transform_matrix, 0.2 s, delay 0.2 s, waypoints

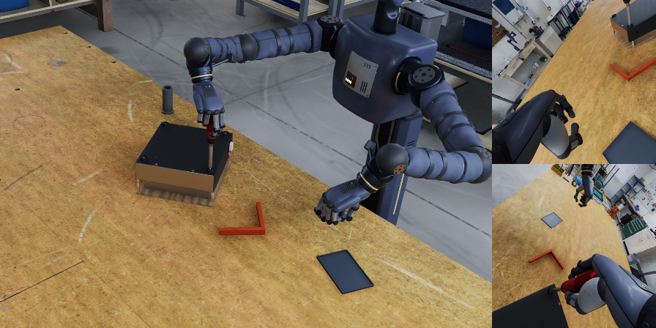R 654 -20 258, 0 -8 -100, 12 99 -8, 22, tips 15 30 123, 23 67 125, 6 67 125, -10 43 56, -22 42 51. L 578 434 207, 0 0 -100, -89 46 0, 3, tips 18 -34 106, 18 -60 108, 6 -43 74, -10 -40 66, -21 -39 60. Base. Camera 1475 1273 1152, -49 -67 -55, -83 56 6
right matrix: -0.993 0.120 0.004 0.654 0.119 0.989 -0.082 -0.020 -0.014 -0.081 -0.997 0.258; gripper: 0.022; thumb: 0.015 0.030 0.123; index: 0.023 0.067 0.125; middle: 0.006 0.067 0.125; ring: -0.010 0.043 0.056; little: -0.022 0.042 0.051
left matrix: -0.457 -0.890 -0.003 0.578 -0.890 0.457 -0.004 0.434 0.005 0.001 -1.000 0.207; gripper: 0.003; thumb: 0.018 -0.034 0.106; index: 0.018 -0.060 0.108; middle: 0.006 -0.043 0.074; ring: -0.010 -0.040 0.066; little: -0.021 -0.039 0.060
base: 0.000 0.000 0.000

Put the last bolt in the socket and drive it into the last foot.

right matrix: -0.993 0.121 0.000 0.653 0.120 0.989 -0.087 -0.020 -0.010 -0.087 -0.996 0.256; gripper: 0.008; thumb: 0.016 0.049 0.117; index: 0.022 0.057 0.123; middle: 0.006 0.058 0.121; ring: -0.011 0.042 0.056; little: -0.021 0.041 0.052
left matrix: -0.457 -0.890 -0.003 0.579 -0.890 0.457 -0.003 0.433 0.004 0.001 -1.000 0.207; middle: 0.006 -0.043 0.073; little: -0.021 -0.039 0.059
